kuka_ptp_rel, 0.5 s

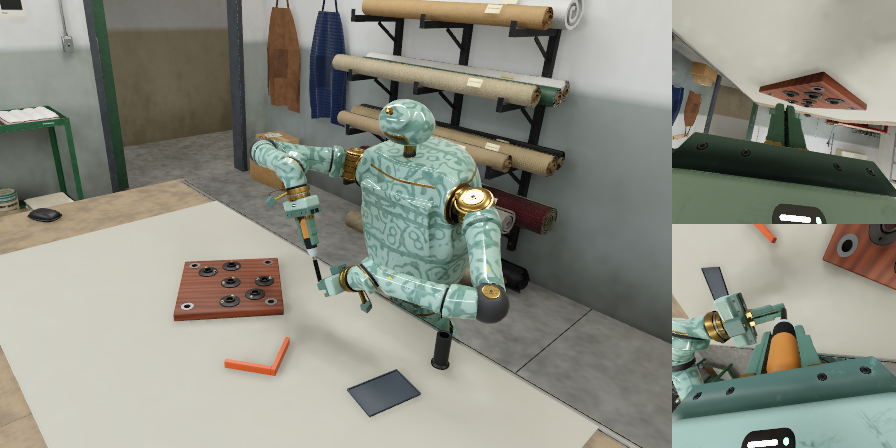R joints 114 37 -86 114 132 -85 102, 453 -49 230, 0 41 -91, 0 -91 -41, 31. L joints 75 45 -75 116 111 -48 157, 454 14 114, 0 -84 -54, 100 0 0, 2. Torso joints 217. Base. Camera 1249 939 863, -61 -68 -42, -75 66 4

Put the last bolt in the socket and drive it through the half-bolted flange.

R: PTP_REL {A1 0.60, A2 0.36, A3 0.21, A4 0.06, A5 0.93, A6 -0.46, A7 0.01}
R: GRIP(0.3)
L: GRIP(0.3)
